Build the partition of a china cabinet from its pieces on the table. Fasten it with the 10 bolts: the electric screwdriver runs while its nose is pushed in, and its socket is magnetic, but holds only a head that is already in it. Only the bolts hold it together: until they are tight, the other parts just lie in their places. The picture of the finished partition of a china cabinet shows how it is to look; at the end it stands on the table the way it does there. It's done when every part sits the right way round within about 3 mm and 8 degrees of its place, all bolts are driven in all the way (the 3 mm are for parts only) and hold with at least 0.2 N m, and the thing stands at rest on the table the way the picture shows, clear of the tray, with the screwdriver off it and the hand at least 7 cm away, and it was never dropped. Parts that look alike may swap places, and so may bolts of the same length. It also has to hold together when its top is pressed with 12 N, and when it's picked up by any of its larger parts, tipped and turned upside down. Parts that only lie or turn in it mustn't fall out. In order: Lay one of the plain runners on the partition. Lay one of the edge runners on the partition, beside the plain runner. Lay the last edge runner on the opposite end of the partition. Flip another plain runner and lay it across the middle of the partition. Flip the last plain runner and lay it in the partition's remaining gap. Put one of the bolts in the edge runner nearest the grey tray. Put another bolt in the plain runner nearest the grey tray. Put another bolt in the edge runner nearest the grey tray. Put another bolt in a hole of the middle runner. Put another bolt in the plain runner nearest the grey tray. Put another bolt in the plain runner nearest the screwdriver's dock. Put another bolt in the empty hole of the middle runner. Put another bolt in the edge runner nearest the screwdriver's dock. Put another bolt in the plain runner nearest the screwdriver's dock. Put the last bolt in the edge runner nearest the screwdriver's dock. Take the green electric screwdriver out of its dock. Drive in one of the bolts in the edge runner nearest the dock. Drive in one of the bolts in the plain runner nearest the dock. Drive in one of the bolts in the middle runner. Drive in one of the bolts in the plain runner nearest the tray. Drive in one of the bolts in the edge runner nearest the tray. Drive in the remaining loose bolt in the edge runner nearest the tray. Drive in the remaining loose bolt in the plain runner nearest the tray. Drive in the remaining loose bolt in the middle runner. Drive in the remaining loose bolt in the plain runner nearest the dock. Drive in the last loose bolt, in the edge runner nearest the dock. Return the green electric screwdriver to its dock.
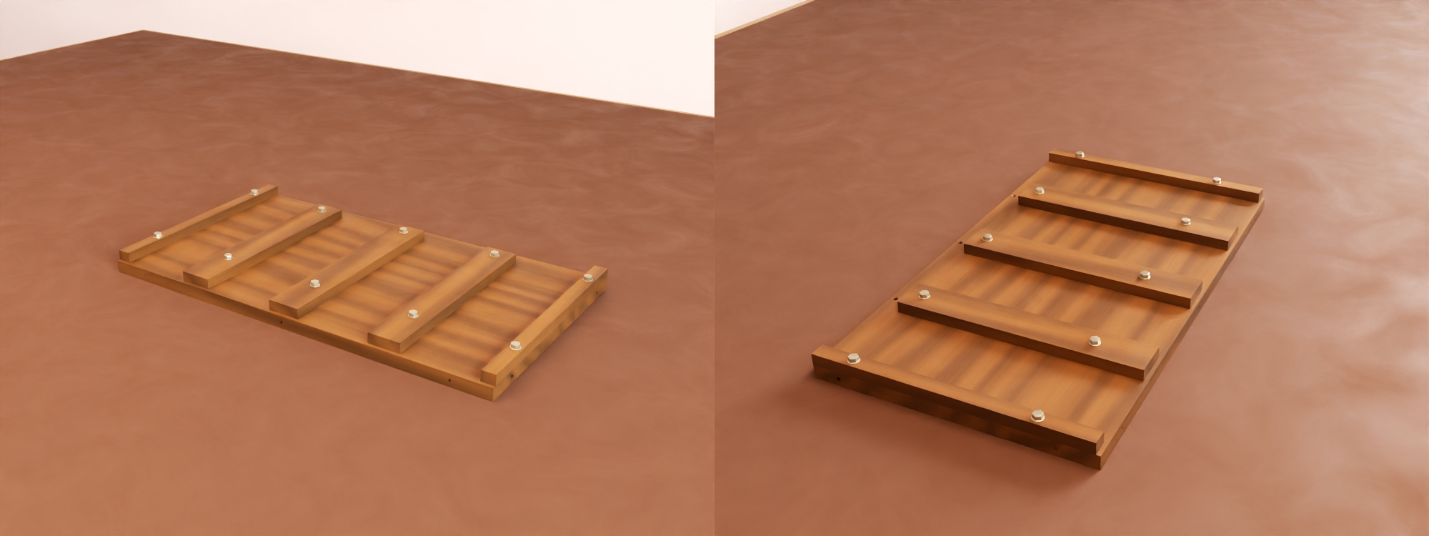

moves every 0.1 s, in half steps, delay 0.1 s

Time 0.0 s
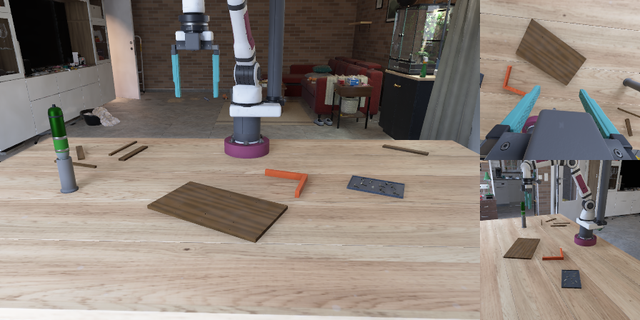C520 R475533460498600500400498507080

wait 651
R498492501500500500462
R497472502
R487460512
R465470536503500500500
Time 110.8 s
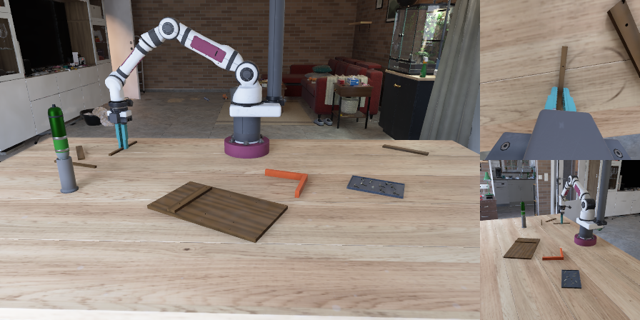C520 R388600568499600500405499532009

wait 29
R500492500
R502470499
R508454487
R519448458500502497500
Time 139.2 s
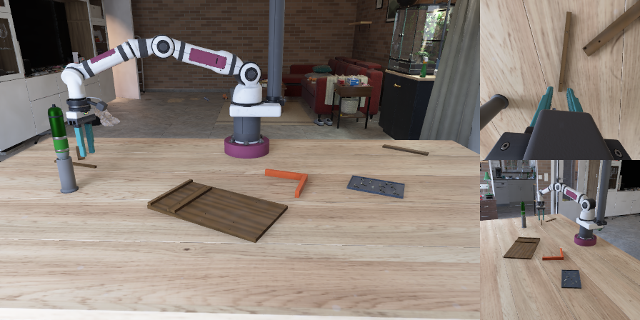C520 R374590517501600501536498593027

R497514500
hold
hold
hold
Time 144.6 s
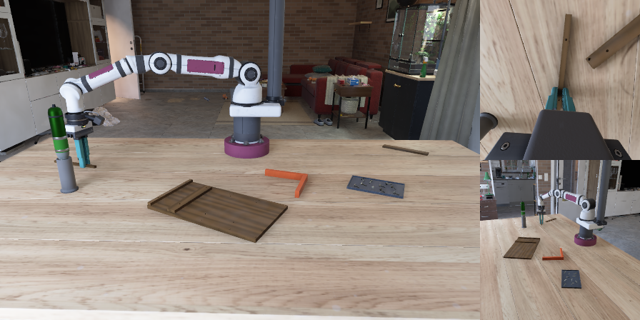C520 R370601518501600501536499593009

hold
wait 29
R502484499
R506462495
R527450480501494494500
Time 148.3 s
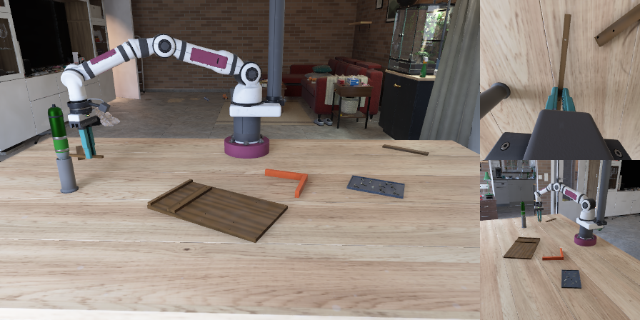C520 R380590510505600503529495596009

R597488440505480486500
R600490443505478486500
R599490449506478488500
R598490454504478489500
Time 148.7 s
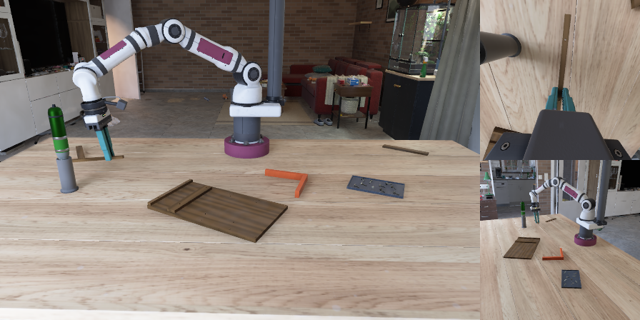C520 R400587498512599509514490598009

R598490454506478491500
R598492451504476492500
R597496450504474492500
R598496447504474495500
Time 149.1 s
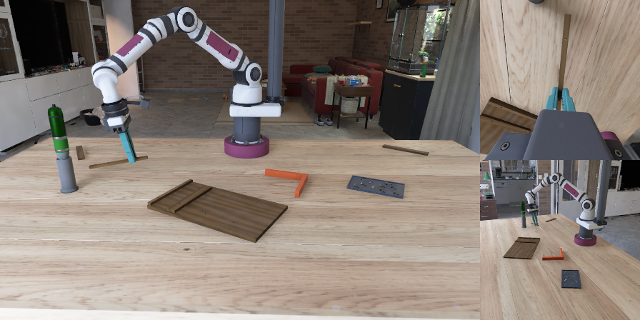C520 R424585487515598515494485599009

R598494447502472496500
R598496447500472497500
R598498447499472498500
R595500447497472500500
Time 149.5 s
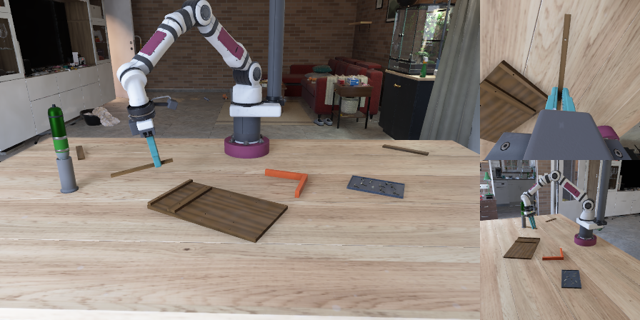C520 R445584476513597520474483595009

R594500445497470500500
R595500444497470500500
R595500444494470499500
R595502444493472500500
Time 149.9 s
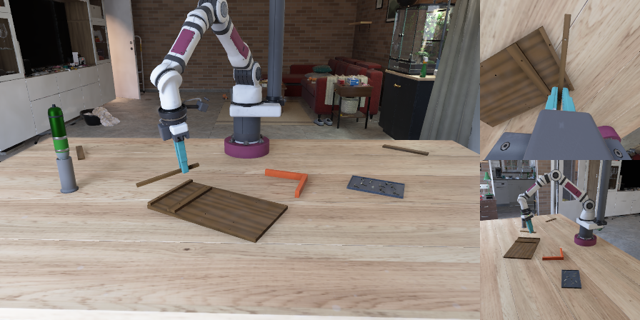C520 R465584464507598521454484587009

R595504444491472502500
R595508444490472500500
R595510444489474498500
R594512442489474498500
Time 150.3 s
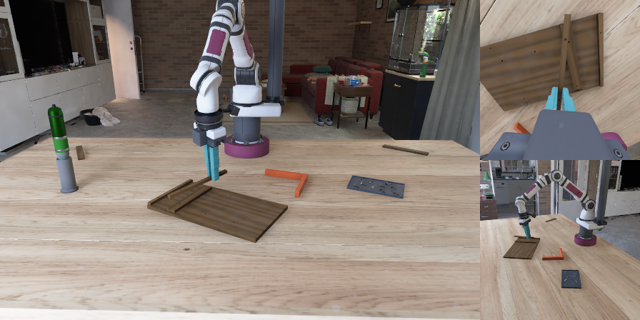C520 R483584454502599517439488578009

R594512442487474500500
R595512447487476500500
R594512452487478500500
R589516459489478498500
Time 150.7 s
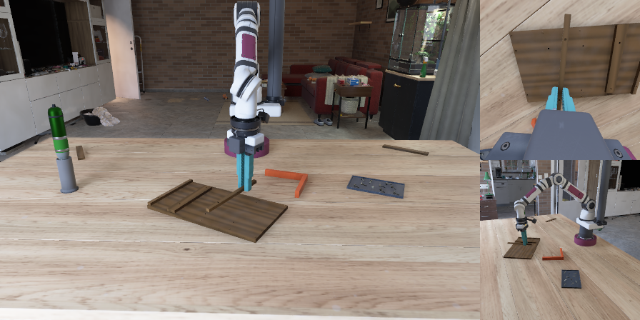C520 R506587442498600509424493565009

R581520465489480498500
R565526474490486497500
R550530480493490498500
R530532487496494498500
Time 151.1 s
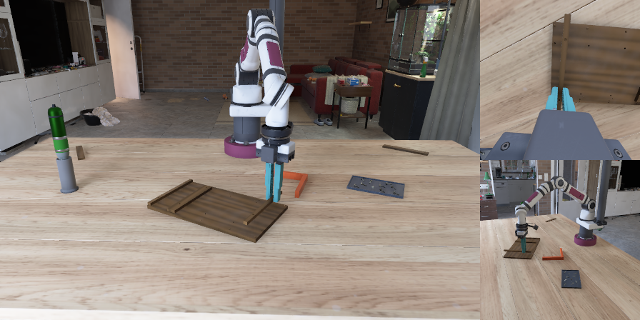C520 R520591436498600503417497556009

R514530495
R503520498
hold
hold
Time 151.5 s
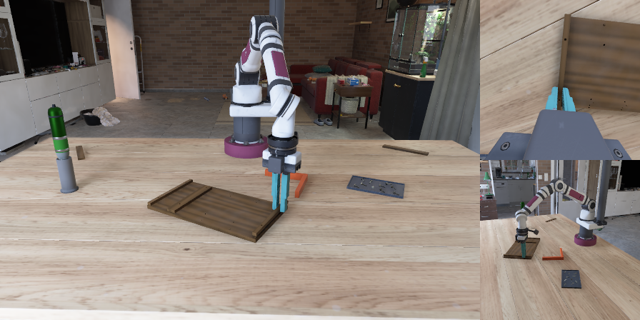C520 R524597435499600501415498553009

hold
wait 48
R500504500
R500508500
R498508501
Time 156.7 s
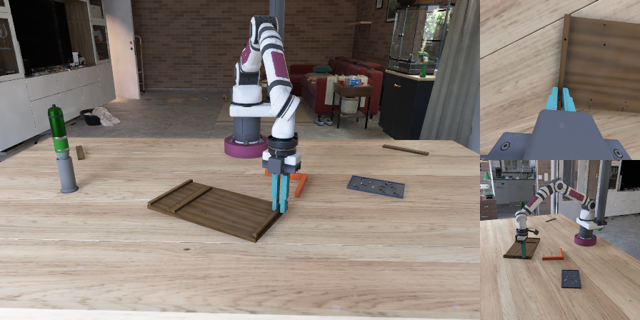C520 R524598435499600501416498553009

R498506501497500500500
R500504500
hold
hold
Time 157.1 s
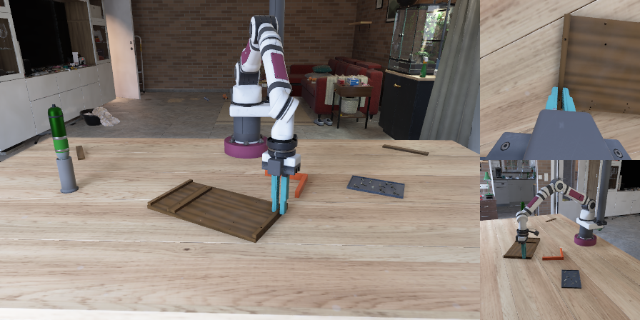C520 R524598435499600500416499554009

hold
hold
hold
hold
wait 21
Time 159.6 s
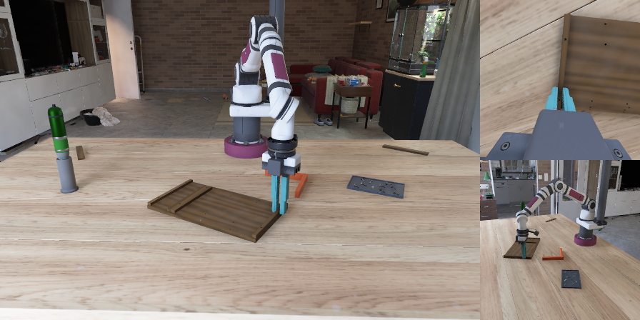C520 R524598435499600500416499554009

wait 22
R500502500500500500514
R500500500500500500511
hold
hold
hold
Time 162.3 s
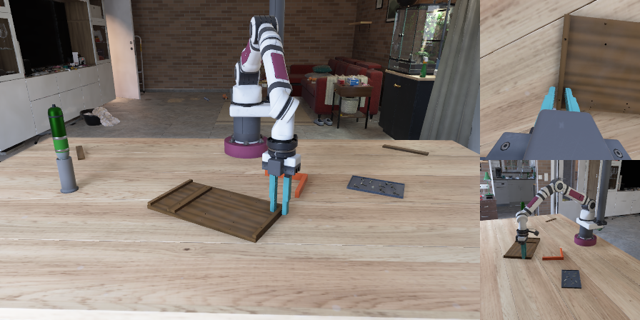C520 R524598435499600500416499554020

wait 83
R497486500500500500522
R493466500
R476454508504506502500
R447450520506516505500
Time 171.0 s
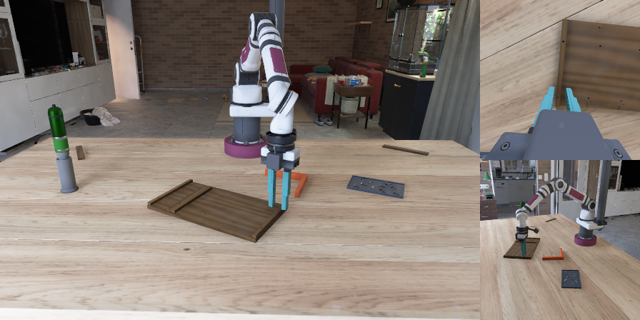C520 R524595435499600500416499554022

R424458532509522506500
R411472541510526507500
R406482548512528509500
R405486553513530508500
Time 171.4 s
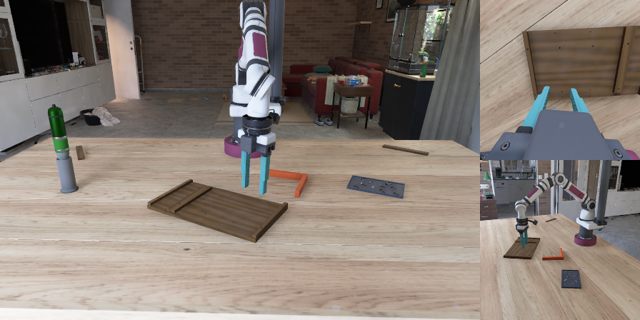C520 R506586442495600506426492567042

R406488558513530508500
R407488559512532509500
R408490561513532510500
R413490560513532510500
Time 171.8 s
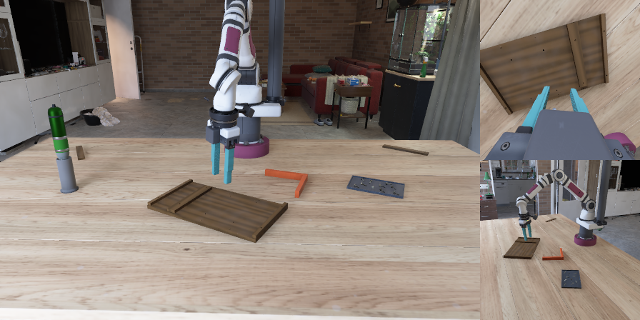C520 R489584452493599514441485579042

R413490560511534512500
R412490563511536512500
R411494561511536512500
R413498560510536510500
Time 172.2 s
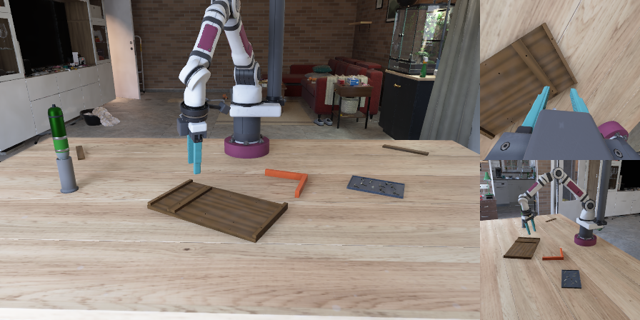C520 R470581464492597523464475590042

R412498559508536511500
R412496556508534514500
R411496554508534514500
R411496554507536512500
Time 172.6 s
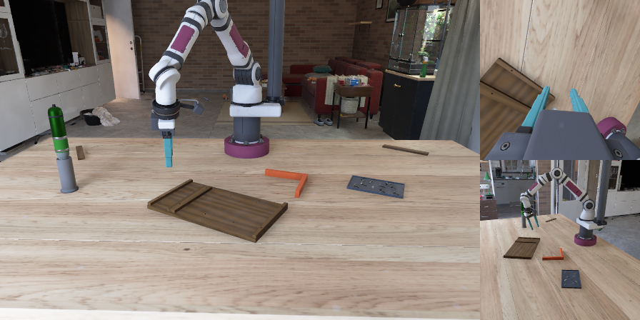C520 R450581476492595531491468594042

R412498553505536514500
R414500552504534515500
R413502550504534515500
R408502551505534516500
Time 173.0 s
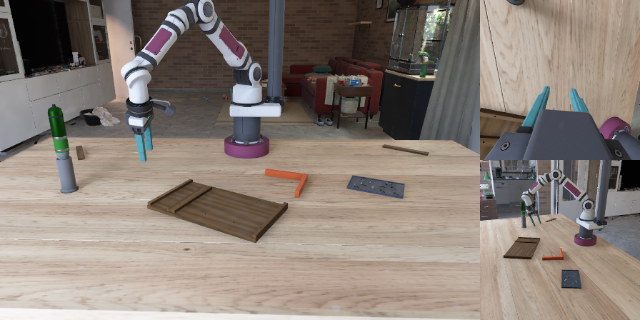C520 R429580489493593536522466591042

R408504554503534518500
R405506553500534517500
R405506553500532517500
R405508553499530518500
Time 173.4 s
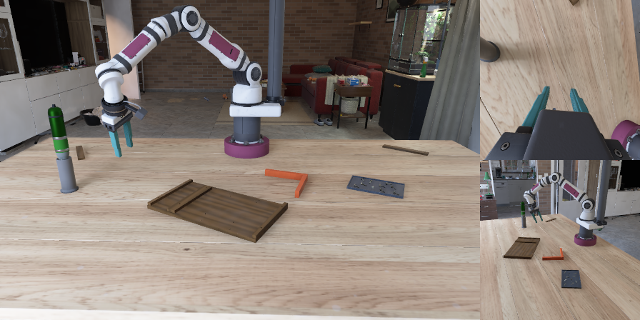C520 R408581500493592539548468582042

R406510555500530520500
R405510556500530520500
R407508559498528521500
R410506563497528522500
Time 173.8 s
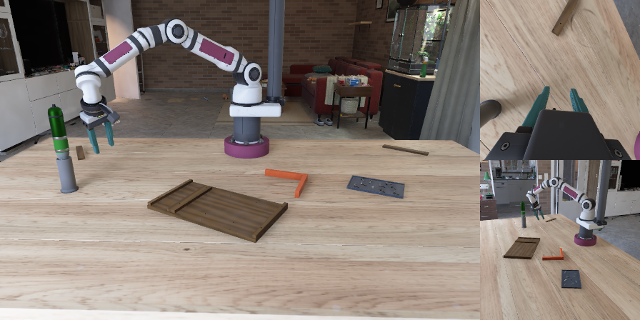C520 R391583510491591541566475571042

R414506562497526522500
R415510563498526521500
R421514561498524521500
R430516557498520521500
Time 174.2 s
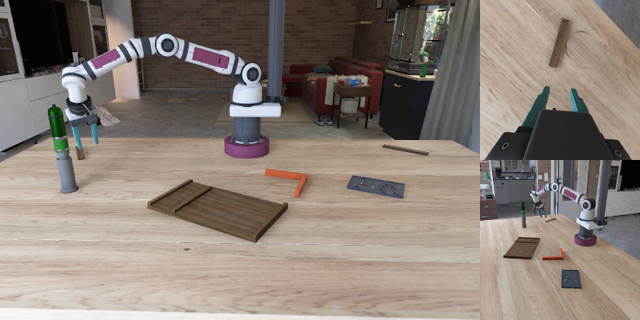C520 R370585525486590541584488554042

R444520549499516518500
R457524540498514514500
R472528529500508510500
R485528514500504507500
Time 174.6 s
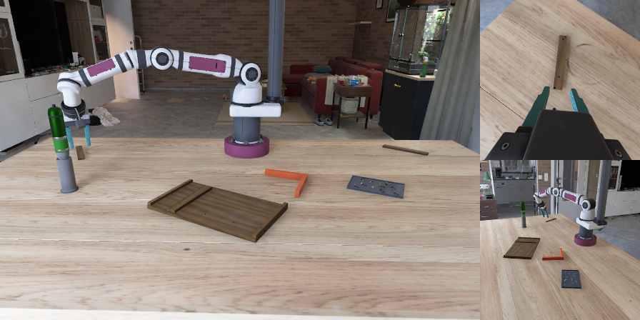C520 R360588534482589542590498544042

R494522505
R496510501
hold
hold
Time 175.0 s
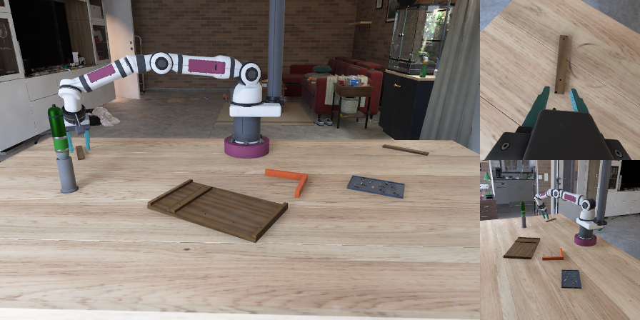C520 R358592536480588542591500542042

hold
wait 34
R498508501
R498520504
R498526504
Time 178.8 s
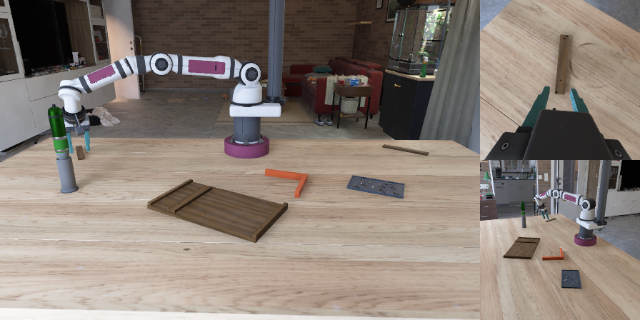C520 R357594537480588542591501542042

R498526501
R498522501
R498516501500500500500
R498510501
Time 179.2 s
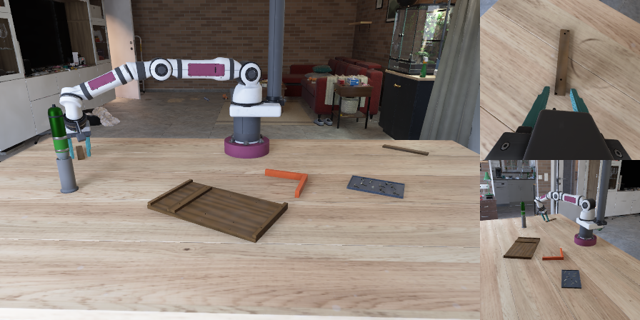C520 R357599537480588542591500542042

hold
R500502500
R500500500500500500497
R500500500500500500496
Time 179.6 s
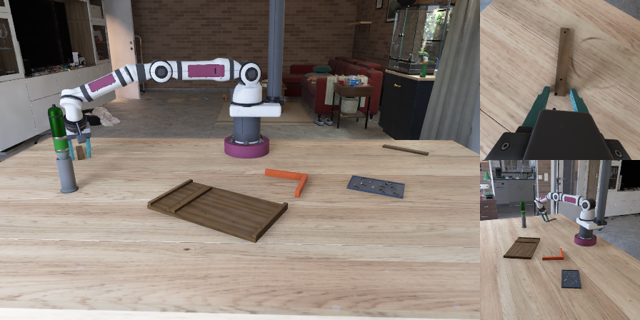C520 R357600537480588542591500542042

R500500500500500500508
R500500500500500500497
hold
hold
R500500500500500500497
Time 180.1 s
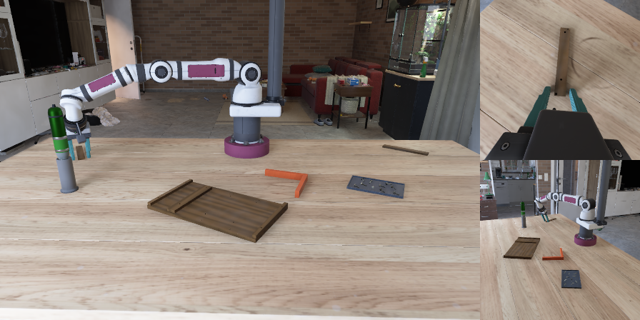C520 R357600537480588542591500542035

hold
R500500500500500500497
hold
R500500500500500500497
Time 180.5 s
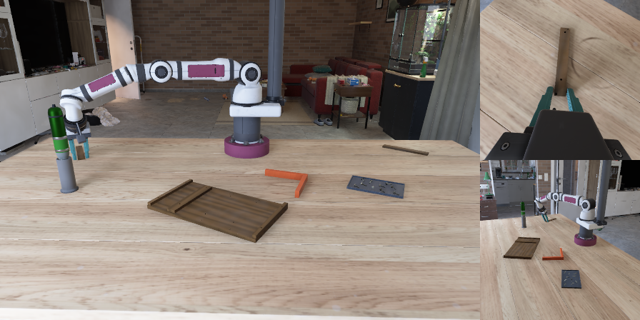C520 R357600537480588542591500542029

hold
R500500500500500500497
hold
R500500500500500500497
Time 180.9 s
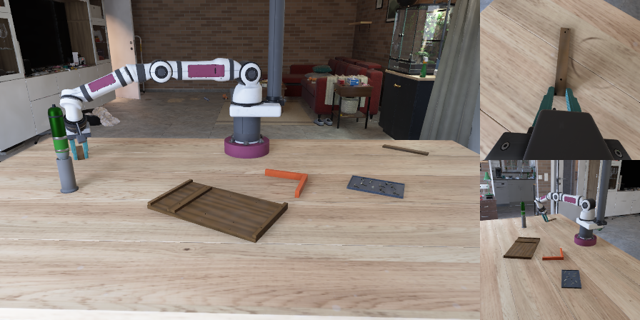C520 R357600537480588542591500542023

hold
hold
R500500500500500500496
R500500500500500500508
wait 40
R502488499
R506464498500498497500
R523446490500494490500
R550442477503490480500
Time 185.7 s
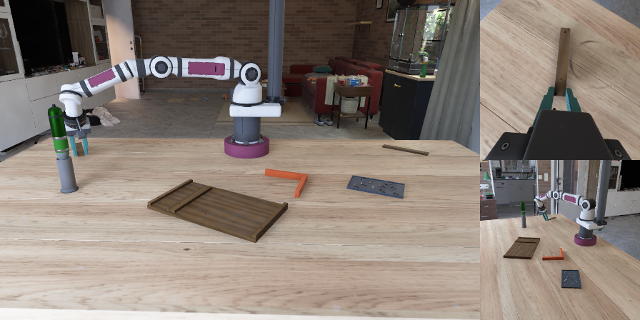C520 R358595537481589542590499543023

R573446468504484472500
R585454467502482466500
R591462465501482464500
R594466465501480464500
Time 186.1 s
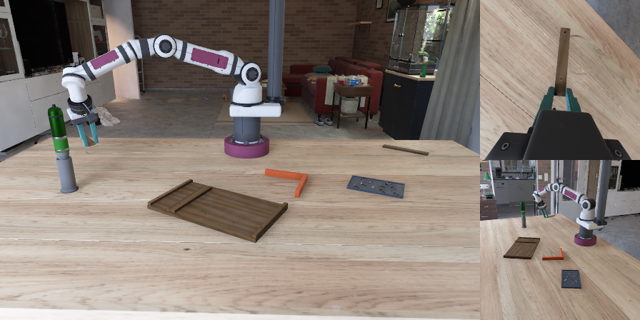C520 R373584530493591542582482554023

R596466468501480464500
R595468474498480464500
R595468474498480464500
R594468475498482464500
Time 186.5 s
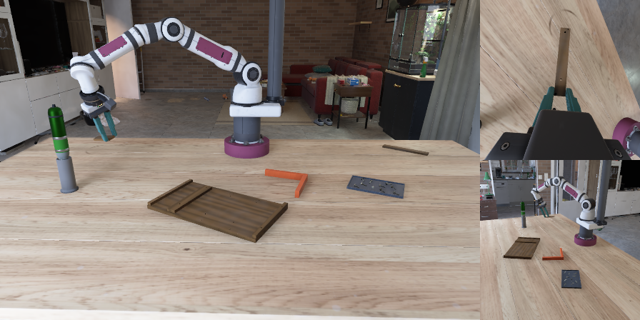C520 R391578524506591541568466565023

R593468478495482464500
R592470479495482464500
R591472482494482465500
R588476484492482463500
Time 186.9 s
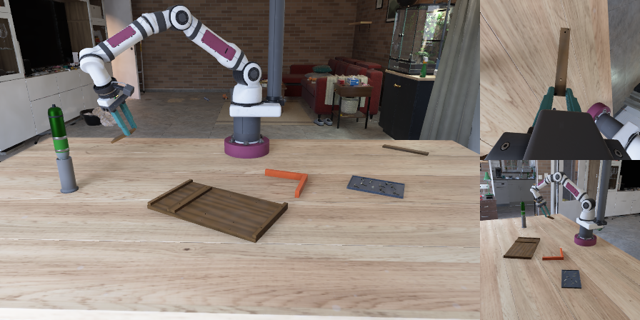C520 R413571519524588541545453576023

R584478485492482463500
R580478483491484464500
R577478483488486464500
R575480484487486462500
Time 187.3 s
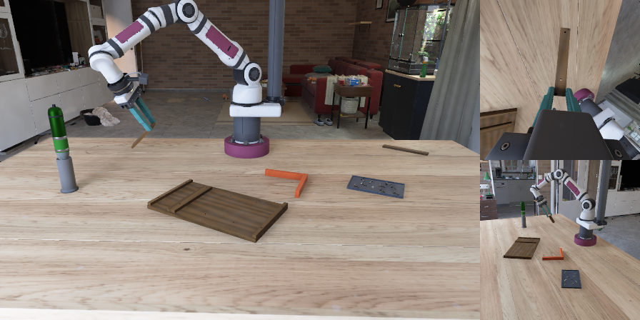C520 R429566516537584540525449583023

R572484486488486464500
R569486486488488464500
R565486486487490462500
R563486488485490464500
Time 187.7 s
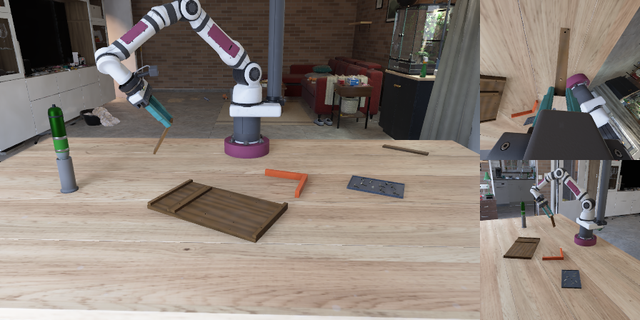C520 R445562513554575538503454589023

R562486486485492464500
R562488486487494462500
R561490484487496462500
R560490483487496462500
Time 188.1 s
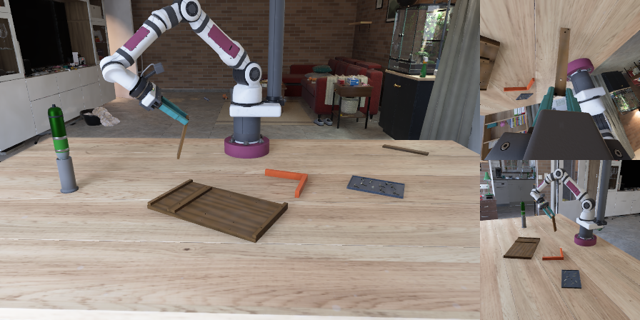C520 R460559510572561534485466593023

R558492481487496462500
R557498482487496462500
R557504480488496461500
R556508475488496461500
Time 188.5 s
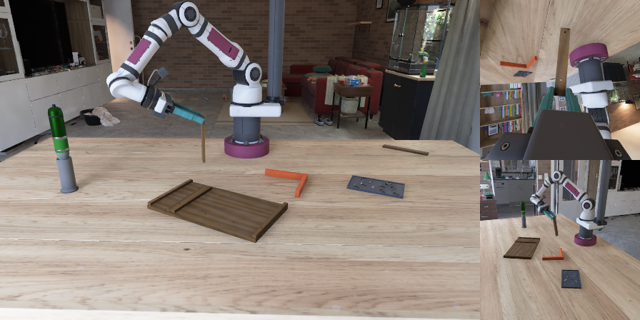C520 R472558507585542532474481594023

R553514470490496463500
R545522464491496464500
R518528464494496472500
R478526471
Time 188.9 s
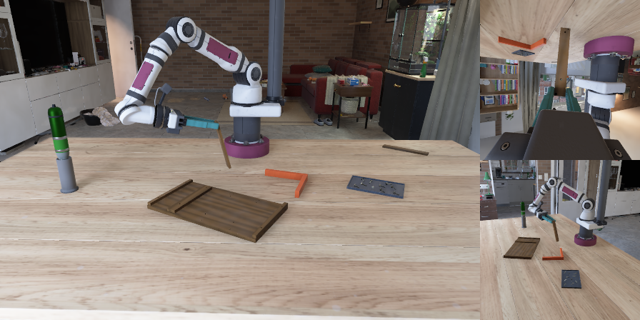C520 R483561500592520534466495594023

R453520478497500502500
R444516479494500512500
R443516480493502520500
R443518480490502527500
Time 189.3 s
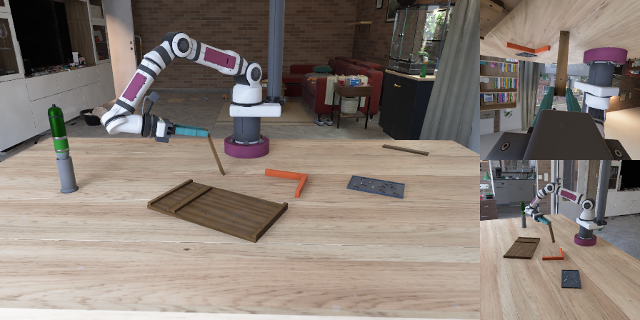C520 R473565495591523534465497594023

R445522484488500531500
R448528484488500534500
R448532481488500534500
R450534480488500537500
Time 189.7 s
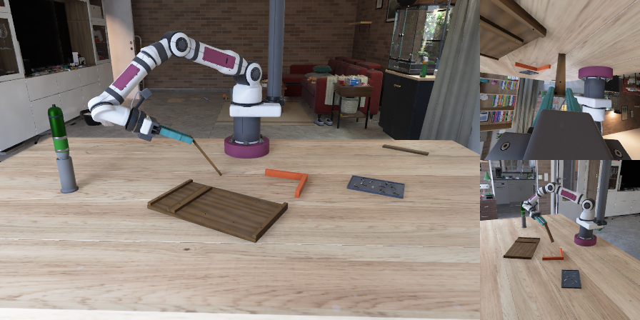C520 R463569492585542532466497594023

R452536483487500540500
R456540485486500541500
R462542486486502538500
R466542488486502538500
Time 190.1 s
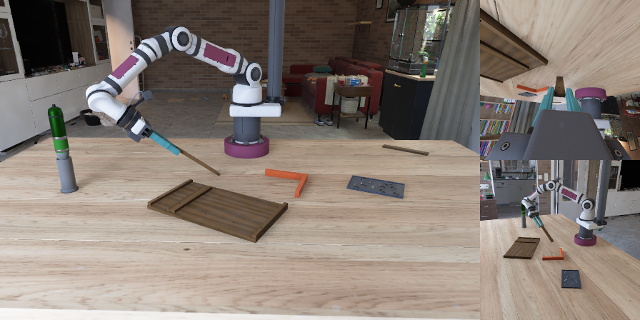C520 R454577488570566527467497594023

R473540490487500540500
R478538494487500540500
R481538494488500537500
R484536495488500537500
